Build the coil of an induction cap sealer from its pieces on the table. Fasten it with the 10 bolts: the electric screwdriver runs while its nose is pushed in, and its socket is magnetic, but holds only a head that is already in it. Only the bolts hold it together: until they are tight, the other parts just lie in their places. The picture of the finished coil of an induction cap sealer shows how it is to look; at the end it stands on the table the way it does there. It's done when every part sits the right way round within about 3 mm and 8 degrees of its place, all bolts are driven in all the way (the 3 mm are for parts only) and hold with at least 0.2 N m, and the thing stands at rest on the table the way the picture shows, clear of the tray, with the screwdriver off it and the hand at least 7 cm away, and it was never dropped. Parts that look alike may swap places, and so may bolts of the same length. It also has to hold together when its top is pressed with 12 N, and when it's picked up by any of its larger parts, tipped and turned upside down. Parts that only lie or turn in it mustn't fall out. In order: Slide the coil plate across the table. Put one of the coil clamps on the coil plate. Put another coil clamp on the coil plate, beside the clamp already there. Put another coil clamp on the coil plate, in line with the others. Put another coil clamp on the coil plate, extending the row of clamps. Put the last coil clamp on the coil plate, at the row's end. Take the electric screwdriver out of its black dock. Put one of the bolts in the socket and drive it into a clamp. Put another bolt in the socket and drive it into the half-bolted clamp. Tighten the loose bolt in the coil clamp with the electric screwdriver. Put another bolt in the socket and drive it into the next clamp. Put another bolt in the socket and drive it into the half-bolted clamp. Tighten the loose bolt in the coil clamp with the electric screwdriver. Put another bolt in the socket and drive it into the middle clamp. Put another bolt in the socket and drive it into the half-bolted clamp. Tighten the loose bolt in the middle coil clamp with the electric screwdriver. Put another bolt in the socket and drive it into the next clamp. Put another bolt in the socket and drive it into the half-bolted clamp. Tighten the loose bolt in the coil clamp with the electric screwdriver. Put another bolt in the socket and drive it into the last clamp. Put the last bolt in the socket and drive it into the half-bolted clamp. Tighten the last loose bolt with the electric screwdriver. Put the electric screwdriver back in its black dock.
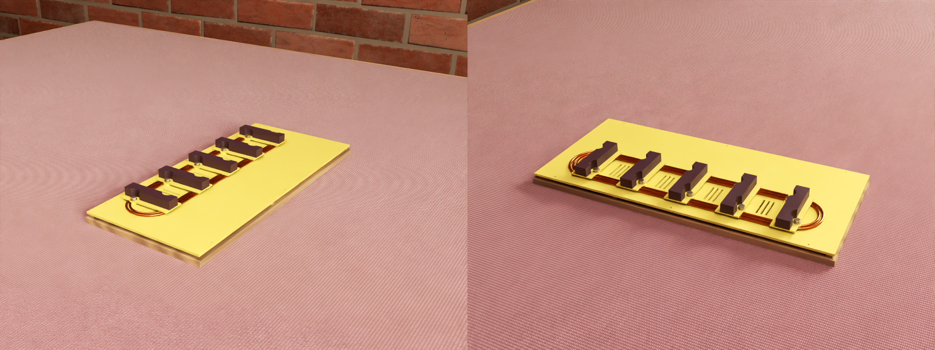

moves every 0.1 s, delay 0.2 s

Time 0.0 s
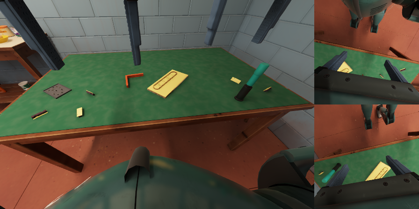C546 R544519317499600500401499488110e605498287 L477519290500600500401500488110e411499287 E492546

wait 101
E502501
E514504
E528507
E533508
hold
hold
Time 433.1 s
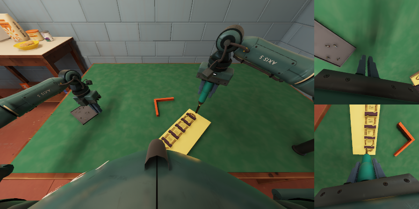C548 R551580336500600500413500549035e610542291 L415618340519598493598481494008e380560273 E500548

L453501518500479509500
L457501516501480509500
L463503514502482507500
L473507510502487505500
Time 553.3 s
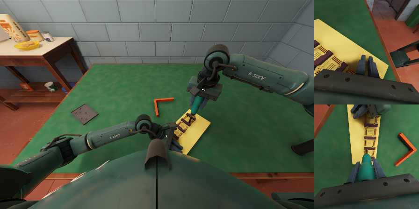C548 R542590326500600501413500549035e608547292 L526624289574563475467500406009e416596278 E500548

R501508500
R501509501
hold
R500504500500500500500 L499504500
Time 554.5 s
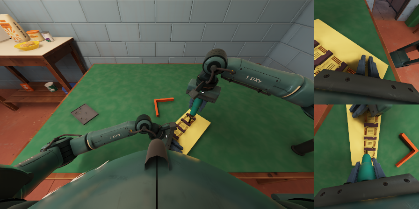C548 R542593326500600501413500549035e609548292 L527624289574563475467500406009e416596278 E500548

hold
hold
R500506500
hold
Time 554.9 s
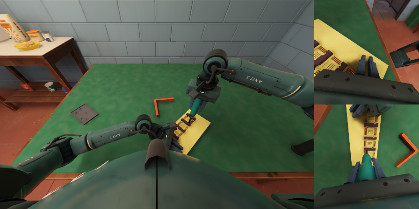C548 R542593326500600501413499549035e609548292 L527624289574563475467500406009e416596278 E500548

hold
hold
hold
hold
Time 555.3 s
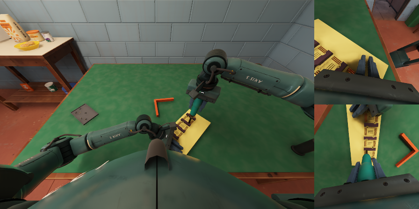C548 R542593326500600501413500549035e609548292 L527624289574563475467500406009e416596278 E500548

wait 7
Re498517498
hold
hold
L499504501
hold
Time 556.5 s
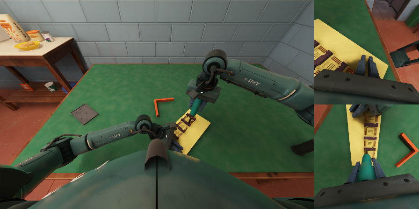C548 R542593326500600501413500549035e608552292 L527624289573563475467500406009e416596278 E500548

hold
L500504500
R500500500
R500491500
R500481500e500486502
R500472500e501477503
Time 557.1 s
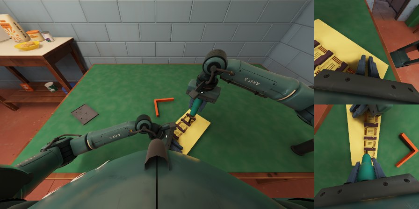C548 R542593326500600501413500549035e608552292 L527624289574563475467500406009e416596278 E500548

R500475500
R500483501e500486502 L499503500
R500490501 L496498501
L491490502500500501503
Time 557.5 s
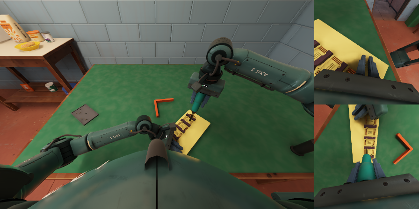C548 R548583326500600501414500550035e613544292 L532623289573563474466500406009e420594279 E500548

L486481505500500501503
R500499500 L480478508
L472483511501500503496
L464491514501499506500
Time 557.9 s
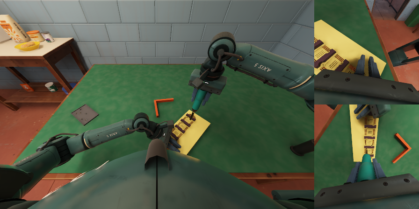C548 R548580326500600501414500550035e613542292 L528619290573564474466500406012e417592280 E500548

L458498517501499508500
L455502519501499509500
L454503519501499509500
L454502520502498509500
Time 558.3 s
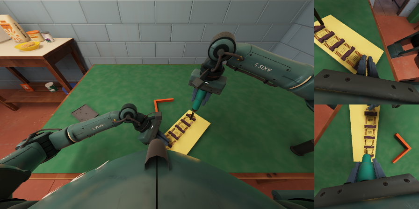C548 R548580326500600501414500550035e613542292 L513614296568569476467499406006e407585280 E500548

L453502520502498509500
L453503519502499509500
L454503519502499509500
L454503519501498510500
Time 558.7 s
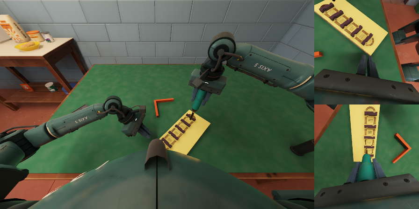C548 R548580326500600501414500550035e613542292 L493615305558578479470497405006e397577277 E500548

L454503519502498509500
L454503519502498509500
L454503519502498509500
L454502519502498509500
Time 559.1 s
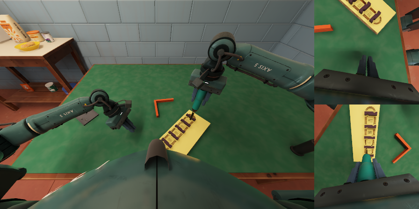C548 R548580326500600501414500550035e613542292 L473616313548586483473496404006e389570274 E500548

L452502520502498510500
L452503520502498510500
L453503519503498509500
L453502519503498509500
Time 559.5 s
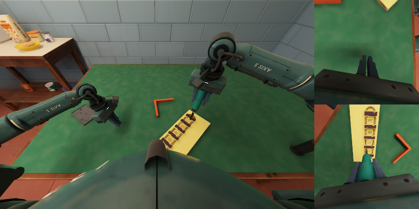C548 R548580326500600501414500550035e613542292 L452617321536592486476495403006e384564271 E500548

L453502519502498509500
L453502519502498509500
L453502519503498509500
L453502519503498509500
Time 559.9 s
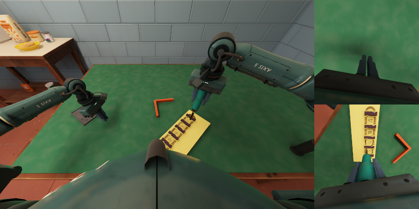C548 R548580326500600501414500550035e613542292 L432618330524597491480496402006e382561270 E500548

L453502519503498509500
L453502519503498509500
L456502518503498509500
L461502516503498508500
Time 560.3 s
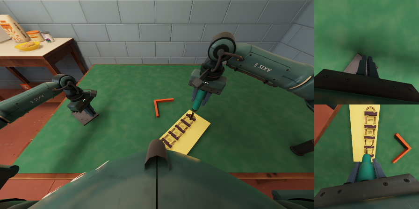C548 R548580326500600501414500550035e613542292 L412619338512599495483497401006e381558270 E500548

L471506512502498506500
L482510508502499504500
L491512504
L496512501
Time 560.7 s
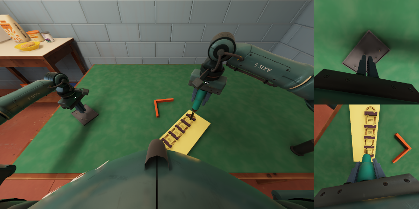C548 R548580326500600501414500550035e613542292 L395621345501600499487499401006e382558272 E500548

L499508500
L500504500
hold
hold
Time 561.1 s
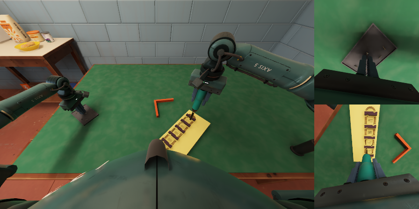C548 R548580326500600501414500550035e613542292 L392625346499600500487500401006e383559272 E500548

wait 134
L501501500
L501503500
L500504500500501500500
L500504500
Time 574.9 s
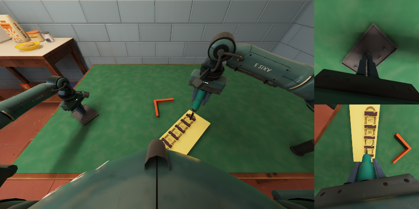C548 R548581326500600501414500550035e613542292 L393626346499600500487500401006e383559272 E500548

L500504500
L500503500
L500502500500500500497
hold
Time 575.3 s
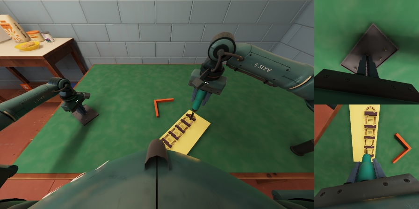C548 R548581326500600501414500550035e613542292 L393627346499600500486500401006e383560273 E500548

R500499500
hold
hold
hold
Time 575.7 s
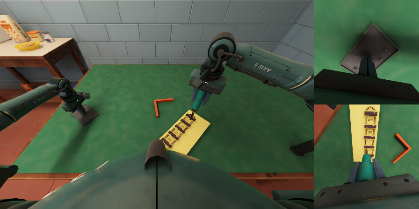C548 R548581326500600501414500550035e613542292 L393628346499600500486500401001e383560273 E500548

hold
hold
hold
hold
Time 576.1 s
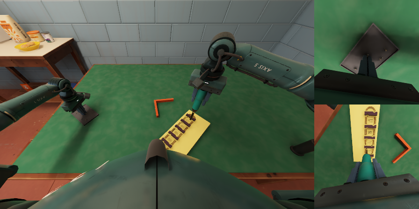C548 R548580326500600501414500550035e613542292 L393627346499600500486500401002e383560273 E500548

L500501500
R494497499 L500495500
R486494498e492492508 L501486500
R476491496e486484513 L508480498500499497500
R468489494 L518482494500499492500
R462487493e473484519 L532486491500499487500
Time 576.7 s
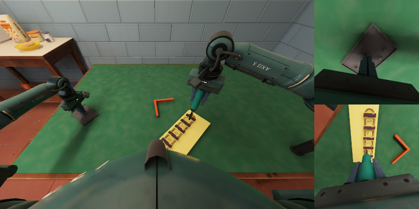C548 R545579325500600501414500550035e611541293 L393625346499600500486500401002e383559272 E500548

R459487492e470479518 L545493487500498482500e495500490
R458486492 L551495485500498479500
R459487493 L552497484499498478500
R460485494 L551494486499498478500
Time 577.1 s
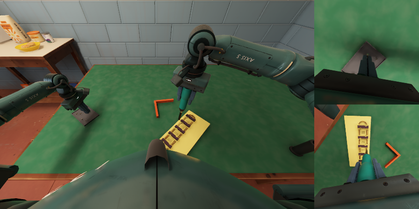C548 R529576323500600501414500550035e600534301 L406620342517599500488502401002e381559269 E500548

R462488493 L552495485499498478500
R467489493 L552494485499498478500
R474491495 L551494485498498478500
R481494497 L551493485498499478500
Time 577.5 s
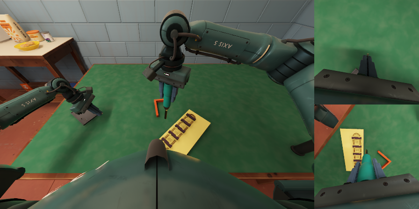C548 R512568320500600500414500550035e585528308 L429616336547588500492504400002e379560264 E500548

R487496497 L551492485499499478500
R493497498 L550492485499498478500
L549493485498498478500
L550492485498499478500
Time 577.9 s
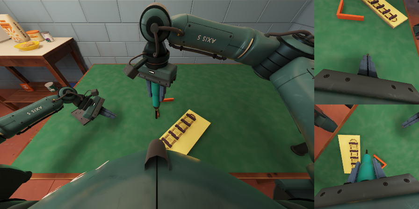C548 R503566318500600501414500551035e576526310 L451613329573568499496504400002e380566261 E500548

L549491486498499479500
L549491485498499479500
L547492486499499480500
L545495489499500484500
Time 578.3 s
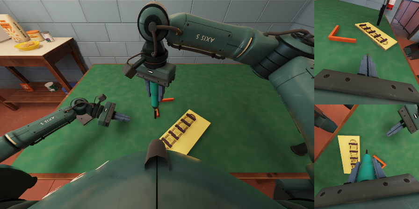C548 R502566318500600501414500551035e576526310 L472609323591542499499502400002e384575259 E500548

L541498493499500489500
L537501496499500493500
L532503497e516512509
L525503499500500499500
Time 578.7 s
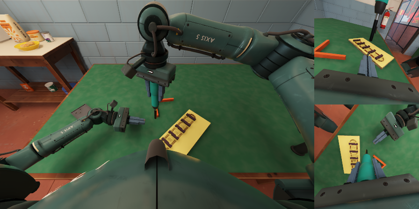C548 R502566318500600501414500551035e576526310 L492607318598519499500500400002e393586259 E500548

L516502500
L508501500
hold
L500500500
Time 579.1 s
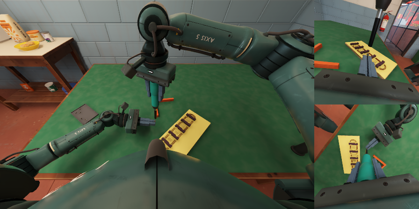C548 R497568317500600501413500549035e570528310 L497610317599516500500499400002e394592261 E500548

hold
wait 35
R500502500
R501505500
R501508500
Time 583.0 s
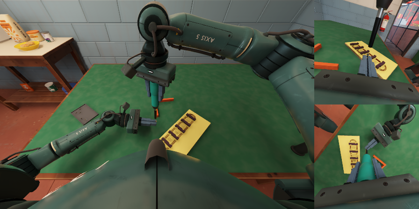C548 R502566318500600501414500551035e576526310 L503608317599516499499499400002e399591263 E500548

R501508500
R501508500
R501507500
R500505500
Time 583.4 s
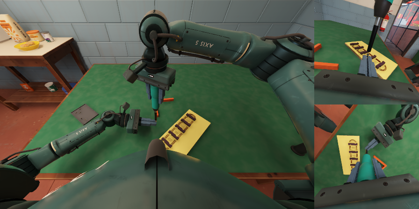C548 R503569318500600501414500550035e576528310 L503608317599516499499499400002e399591263 E500548

R500503500
R500502500
R500503500
R500504500 L500498500
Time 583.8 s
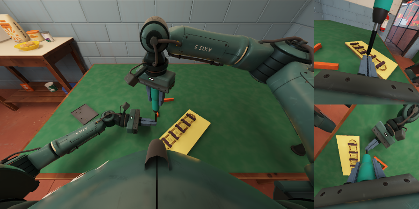C548 R503572318500600500414500550035e577529310 L503609317599516499499499400002e399591263 E500548

R500505500
R500505500
R500505500
R500505500500500500500
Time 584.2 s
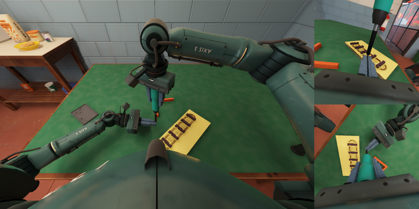C548 R503572318500600500414500550035e577530310 L503609317599517499499499400002e399590263 E500548

L501497500500500498500
L501498500500500496500
L501498500500499494500
L501498500500499493500
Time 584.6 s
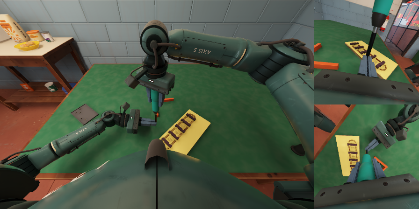C548 R503573318500600500414500550035e577530310 L503609317599516499499499400002e399591263 E500548

L501498499501500493500
L501498500501500493500
L501499500500500494500
hold
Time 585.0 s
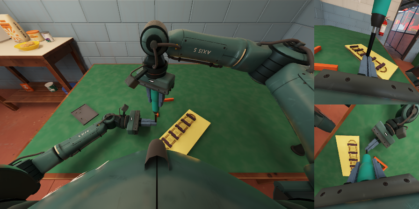C548 R503573318500600500414500550035e577530310 L504608317600507500500500400002e401594260 E500548

hold
L500498500500500499500
hold
Re500508501 Le509509491
hold
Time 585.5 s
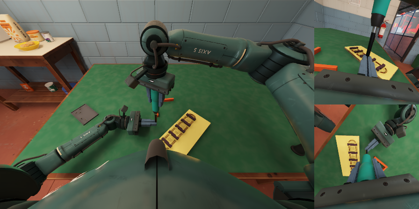C548 R503573318500600500414500550035e577530310 L504608317600503500500500400002e403596259 E500548

hold
hold
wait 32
L500499500500500499508
hold
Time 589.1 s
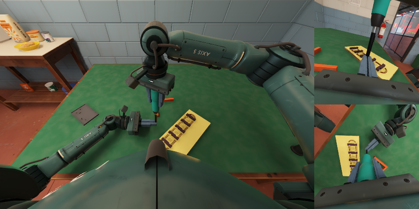C548 R503573318500600500414500551035e577532310 L504609317600503500500500400002e405598257 E500548

hold
hold
R500499499
R500492499e501488499
